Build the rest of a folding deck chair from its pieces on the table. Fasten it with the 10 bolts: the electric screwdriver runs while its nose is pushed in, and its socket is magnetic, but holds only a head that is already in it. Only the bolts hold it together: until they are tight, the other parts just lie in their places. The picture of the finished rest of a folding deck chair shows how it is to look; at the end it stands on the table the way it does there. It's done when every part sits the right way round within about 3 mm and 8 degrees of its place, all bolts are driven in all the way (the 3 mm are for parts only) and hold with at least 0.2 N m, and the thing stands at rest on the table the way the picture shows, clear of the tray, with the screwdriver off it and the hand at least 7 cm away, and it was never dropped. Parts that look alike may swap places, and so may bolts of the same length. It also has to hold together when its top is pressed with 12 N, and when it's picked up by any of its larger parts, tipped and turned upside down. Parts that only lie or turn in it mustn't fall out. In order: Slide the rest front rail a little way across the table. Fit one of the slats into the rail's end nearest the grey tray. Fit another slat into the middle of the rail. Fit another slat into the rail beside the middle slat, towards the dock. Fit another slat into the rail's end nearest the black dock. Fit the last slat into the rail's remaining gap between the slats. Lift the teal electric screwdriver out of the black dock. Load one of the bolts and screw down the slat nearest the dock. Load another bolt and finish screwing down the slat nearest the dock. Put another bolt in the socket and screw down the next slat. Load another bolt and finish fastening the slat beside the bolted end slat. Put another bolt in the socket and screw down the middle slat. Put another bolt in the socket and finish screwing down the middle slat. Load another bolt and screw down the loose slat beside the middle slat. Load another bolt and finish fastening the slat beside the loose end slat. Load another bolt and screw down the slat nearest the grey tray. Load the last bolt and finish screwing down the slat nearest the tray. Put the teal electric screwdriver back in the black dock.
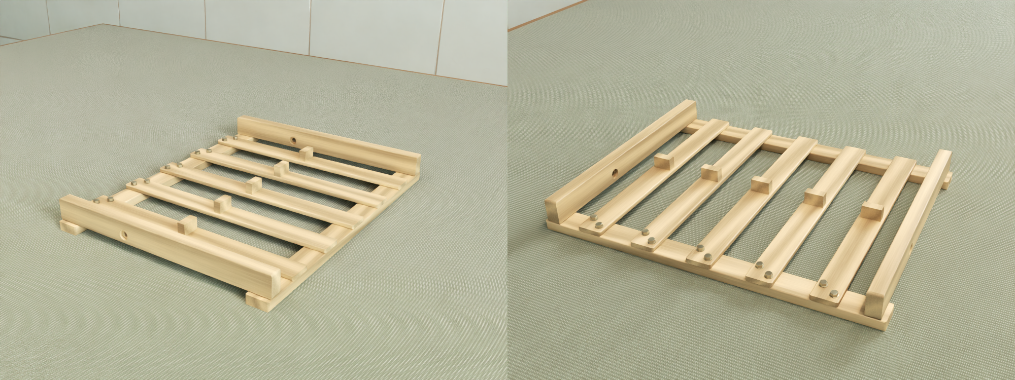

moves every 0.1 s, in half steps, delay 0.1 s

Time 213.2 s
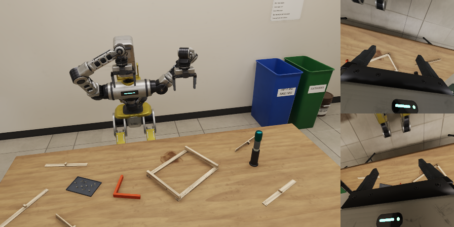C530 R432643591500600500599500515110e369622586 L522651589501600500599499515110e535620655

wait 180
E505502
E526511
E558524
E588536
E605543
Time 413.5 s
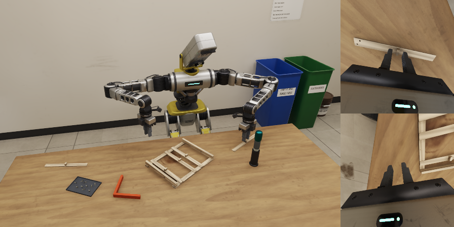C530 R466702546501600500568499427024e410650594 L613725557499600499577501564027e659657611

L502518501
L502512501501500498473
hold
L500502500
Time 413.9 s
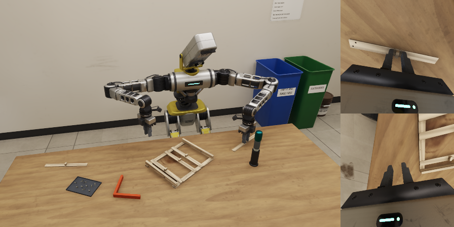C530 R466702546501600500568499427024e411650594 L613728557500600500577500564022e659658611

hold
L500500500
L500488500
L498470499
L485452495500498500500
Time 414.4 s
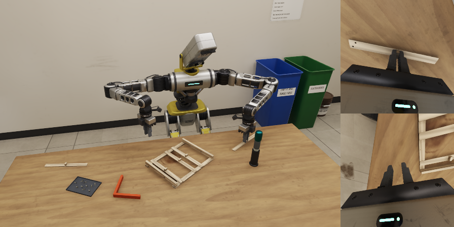C530 R466702546501600500568499427024e411650594 L613726557500600500577500564007e659658611

L467440490500494500500
L440452482500476500500
L416472476500458500500e465488430
L405488473500446500500
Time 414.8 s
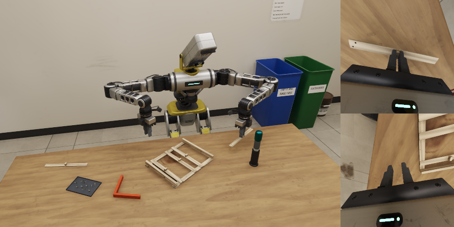C530 R466702547501600500568499427024e411650594 L603716554500600500568500574007e657655605

L403494473500440500500
L402496474500438500500
L405496473499438502500
L405496473497440501500
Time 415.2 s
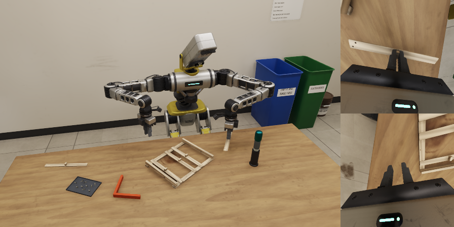C530 R466702546501600500568499427024e411651594 L582714548500600500529500596007e645655588

L405496473500440500500
L405494473500438500500
L405494473499438502500
L405494473497438501500
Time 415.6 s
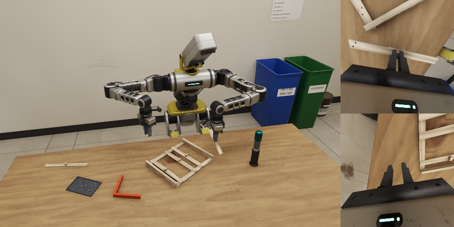C530 R466702546501600500568499427024e411651594 L561713543500600500484500599007e628656574

L402496474498440499500
L404496475500444500500
L408498475499450502500
L428508479499464502500
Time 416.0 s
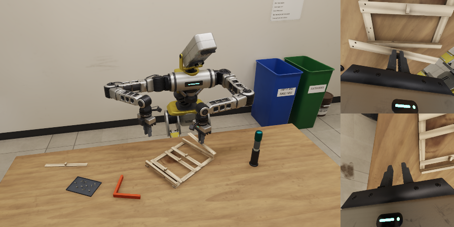C530 R466702546501600500568499427024e411651594 L540712537500600501443499582007e609656566

L449522486497480501500
L473534492497490501500
L489540495
L497540497500500500500
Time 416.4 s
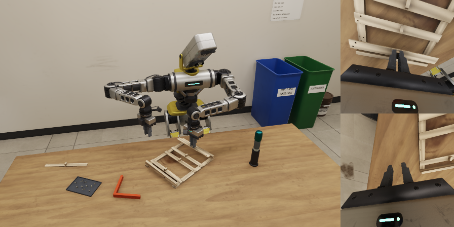C530 R466702546501600500568499427024e411651594 L530718535499600499432500573007e597658564

L499536497
L500522500
hold
hold
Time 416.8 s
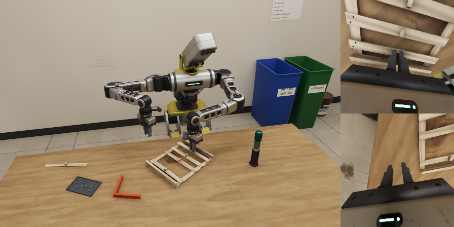C530 R466702546501600500568499427024e411651594 L530724534499600500432500574007e595662564

hold
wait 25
L499504497501500498500
L499506497
L500506500
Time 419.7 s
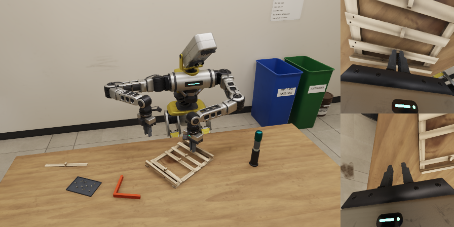C530 R466702546501600500568499427024e411651594 L530724534500600500432500574007e595662564

L500506500
L501506498
L500506500
L500504500
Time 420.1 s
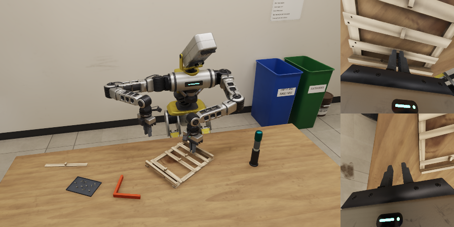C530 R466702546501600500568499427024e411651594 L530726534500600500432500574007e595663564

hold
hold
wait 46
L500502500500500500517
hold
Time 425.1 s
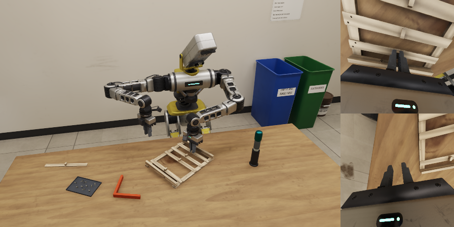C530 R466702546501600500568499427024e411651594 L530726534500600500432500574007e595663565

hold
hold
L500492500
L501480498
L501462498
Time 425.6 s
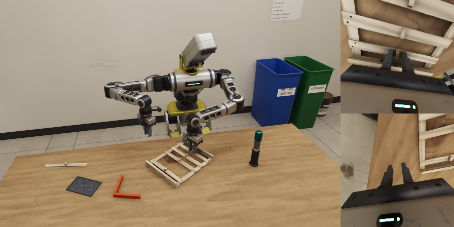C530 R466702546501600500568499427024e411651594 L530726534500600500432500574024e595663564

L500448500
L499446502
L500458500
L500474500
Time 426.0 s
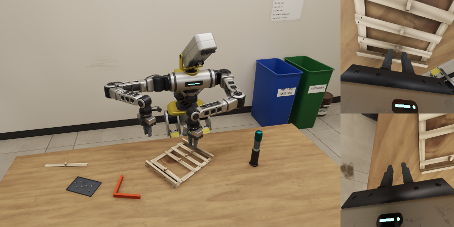C530 R466702546501600500568499427024e411651594 L530716534500600500432500574024e595658564

hold
L500498500
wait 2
E497499
E481496
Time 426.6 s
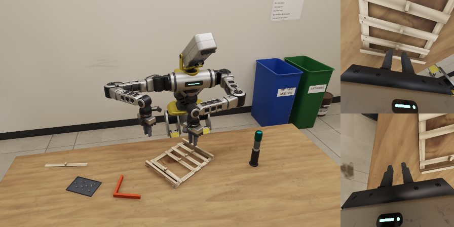C530 R466702546501600500568499427024e411651594 L530712534500600500432500574024e595656564

E453491
E419484
E389478
E368474
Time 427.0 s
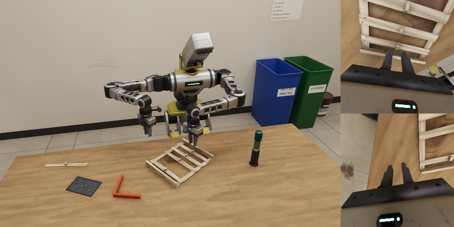C530 R466702546501600500568499427024e411651594 L530712534500600500432500574024e595656564

E360472
E366473
E384477
E414483
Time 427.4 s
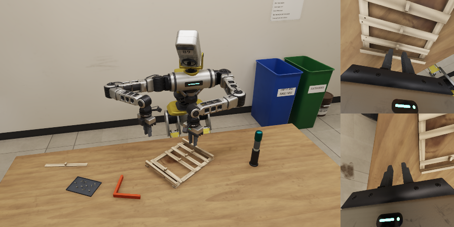C530 R466702546501600500568499427024e411651594 L530712534500600500432500574024e595656564

E449490
hold
hold
hold
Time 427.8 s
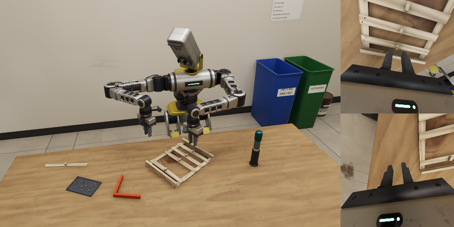C530 R466702546501600500568499427024e411651594 L530712534500600500432500574024e595656564

hold
hold
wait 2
R498500501 L497500500 B498500496
R492500506500502500500 L490500500500502500500 B493500487
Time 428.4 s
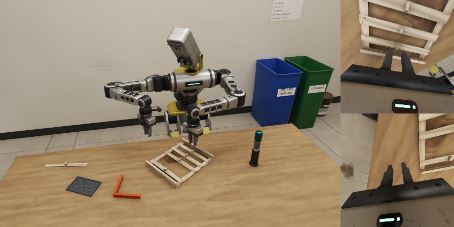C530 R466702547501600500568499427024e411651594 L530712534500600500432500574024e595656564

R481500514498504501500 L480498503500506500500 B487500476
R473500521497508500500 L471498505500508500500 B481501466
R472500522499508498500 L467498503500508500500 B476501457
R475498523500508500500 L467500504500508500500 B472501448
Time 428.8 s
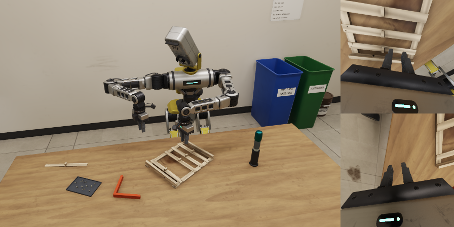C530 R453702562501600499558498419024e406652612 L516712541500600500442500582024e586656565

R476498524500508500500 L469500507500508500500 B468502441
R477500522500508500500 L472500508500508500500 B464502435
R483500522500506500500 L478500509500508500500 B462502429
R486500520500506500500 L480500509 B460503425
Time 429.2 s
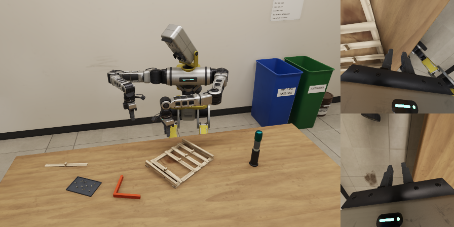C530 R435702598501600499537498407024e401653657 L490712563500600501464499593024e564656573

R490500517 L482500507499504502500 B458503422
R494498513502504501500 L488498507499504502500 B457503420
R497500510 L492498507 B457503420
B458504422
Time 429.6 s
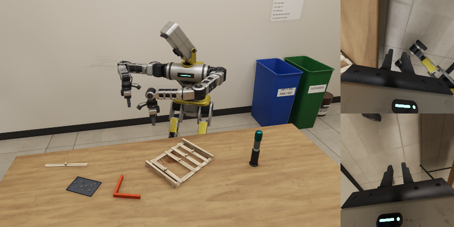C530 R425702639501600499514499401024e409654710 L471712592500600500487500599024e542656588

R501500498 L503500497 B459503425
R503500492500498500500 L506500494 B461503428
R501500488 L507500491500498500500 B464502433
R504500484500496500500 L509500490500496500500 B468502440
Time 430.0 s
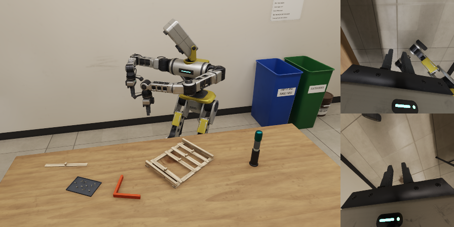C530 R428702686500600499489499401024e428654754 L460712629500600500513500599024e529656605

R502500478500494500500 L513500484500494500500 B472501447
R501500474500494500500 L515500480500494500500 B476501455
R501500470500494500500 L516500475500494500500 B481501465
R502500466500492500500 L518502473500492500500 B486500475
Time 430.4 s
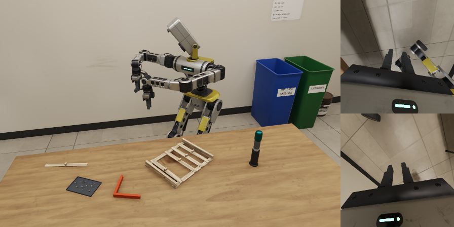C530 R435702709500600498477498403024e443653779 L460712649500600500524500597024e524656616

R501500464502492500500 L517502471500490500500 B491500484
R499500464502492500500 L516502472500492500500 B498500494
R498500466500492500500 L516500474502492500500 B506500499
R500500470500492500500 L514500478502494500500 B515500501
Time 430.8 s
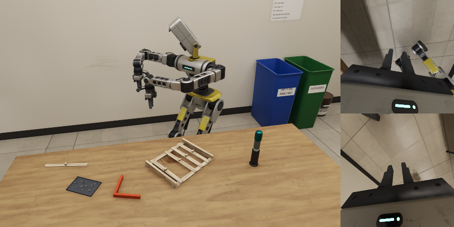C530 R437702709500600499479499402024e444652781 L463712649500600499522501598024e526656615

R500500484e490490486 L508500488500496498500 B525500500
R500500492 L504502494 B534500500
B543500500
L498502498 B551500501
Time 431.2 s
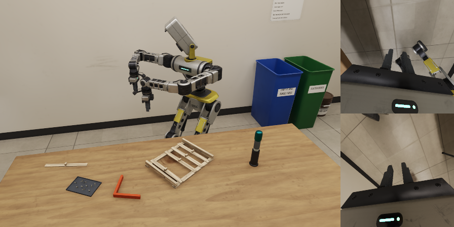C530 R429702696500600499482499402024e435650770 L457712637501600500519500598024e522655605

B557500501
B561500500
B565500500
B568500500
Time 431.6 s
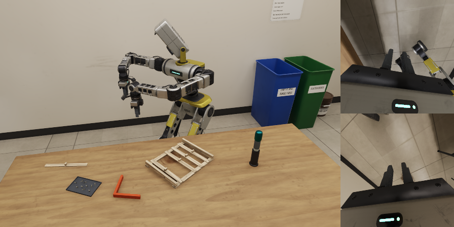C530 R411702677500600499482499402024e418650752 L439712618501600500518500598024e505655587

B568500501
B567500501
R500500500 B564500500
B561500500
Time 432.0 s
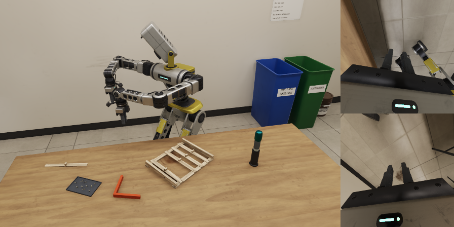C530 R393702658500600499483499402024e398650730 L421712599501600500518500598024e485655565

B556500500
B549500501
B541500501
B533500500
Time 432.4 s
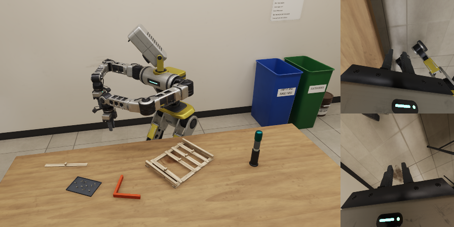C530 R376702640500600499483499402024e380650712 L404712581501600500518500598024e468655547

B524500500
B514500500
hold
hold
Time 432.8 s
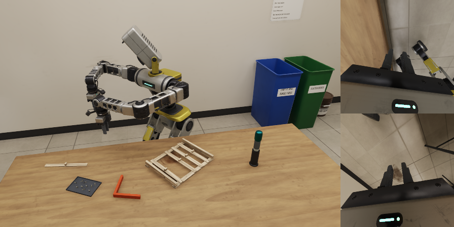C530 R368702631500600499483499402024e373650704 L397712573501600500518500598024e460655539

hold
hold
hold
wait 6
R500500498 L502500498 B501500506
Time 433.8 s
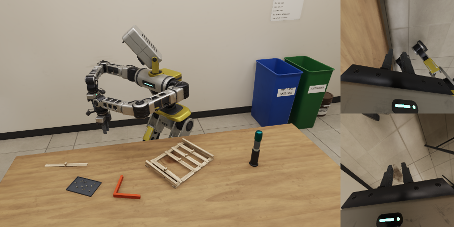C530 R368702632500600499483499402024e373650704 L397712573501600500518500598024e460655539

R500500488500496500500 L506500490500496500500 B503500517
R502500470500492500500 L514500478500492500500 B506500531
R503500458500490500500 L523500471500490500500 B509500544
R505500454500490500500 L528500468500490500500 B511501556
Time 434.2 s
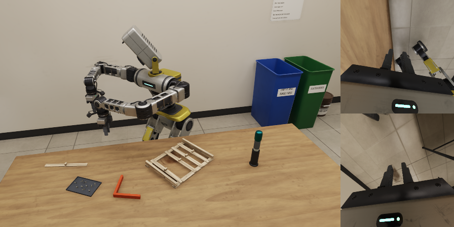C530 R368702622500600499490499400024e367650695 L401712566501600500510500599024e466655535

R508500457500490500500 L527500470500490500500 B513501564
R509500463500490500500 L525500477500490500500 B514501570
R507500475 L519500485 B514501572
R506500485500496500500 L513500491500496500500 B514501572
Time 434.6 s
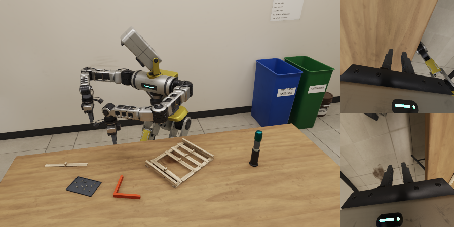C530 R372702588501600499517499401024e353649657 L419712542500600500484500599024e489655525

B513501570
R499500502 L497500501 B512501564
R494500513500504500500 L489500506501504498500 B511500555
R488500521500506500500 L479500510501506498500 B509500544
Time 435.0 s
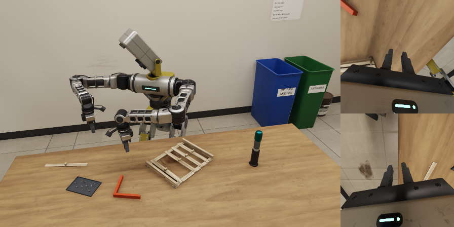C530 R382702559501600500539500408024e348648622 L438712524500600500462500592024e510655523

R480500528498508499500 L471500511500508500500 B506500531
R475498534497510501500 L466500515500510500500 B503500517
R474500538500512500500 L462500516500512500500
R476500534500510500500 L463500514500512500500
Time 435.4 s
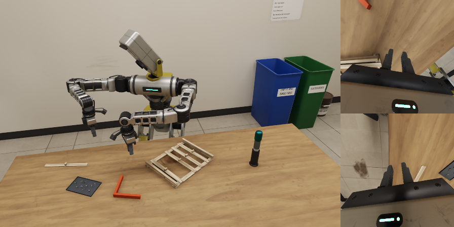C530 R385702552501600499543499410024e346649614 L442712520501600501458500591024e513655525

R481500526500508500500 L475500510500508500500
R490500512 L487500506
R497500505
hold
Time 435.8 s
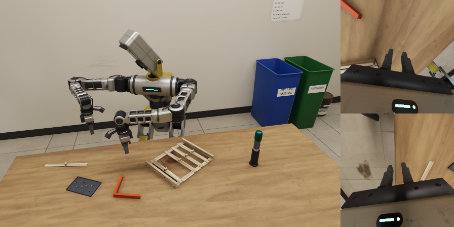C530 R380702558501600499537499407024e346650622 L436712523501600501464500593024e507655527

hold
L499500502
R499500502 L497500501
hold
R501500498 L502500501
